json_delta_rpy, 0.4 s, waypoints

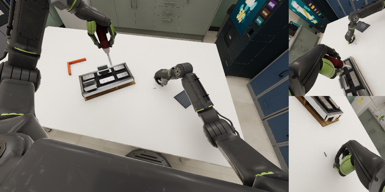R 565 18 11, 3 4 -100, 61 79 5, 0, tips 18 41 105, 19 54 107, 7 45 63, -10 43 56, -22 41 51. L 479 259 304, 1 4 -100, -64 77 3, 27, tips 16 -23 124, 24 -64 126, 6 -65 125, -10 -43 57, -22 -42 51. Base. Head 12 56. Camera 93 17 553, 55 11 -83, 21 -98 0

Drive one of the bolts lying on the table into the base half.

{"right": {"position": {"x": -5.8, "y": -15.9, "z": 0.9}, "rotation": {"roll": -0.1, "pitch": 0.1, "yaw": 5.0}, "thumb": {"thumb_x": 0.7, "thumb_y": 3.5, "thumb_z": -1.6}, "index": {"index_x": 0.7, "index_y": -4.5, "index_z": -2.9}, "ring": {"ring_x": -0.1, "ring_y": -0.7, "ring_z": 0.3}, "little": {"little_x": 0.3, "little_y": 0.0, "little_z": 0.5}}, "left": {"position": {"x": 0.0, "y": 0.1, "z": 0.9}, "grip": 0.12, "thumb": {"thumb_x": 1.1, "thumb_y": -14.6, "thumb_z": -3.1}, "index": {"index_x": -1.9, "index_y": 8.1, "index_z": -3.0}, "middle": {"middle_x": -0.1, "middle_y": 5.9, "middle_z": -2.2}, "ring": {"ring_x": 0.1, "ring_y": -0.1, "ring_z": -1.3}, "little": {"little_x": 0.6, "little_y": 0.5, "little_z": 0.5}}, "base": {"forward": 0.0, "left": -0.1, "turn_left": 0.0}}
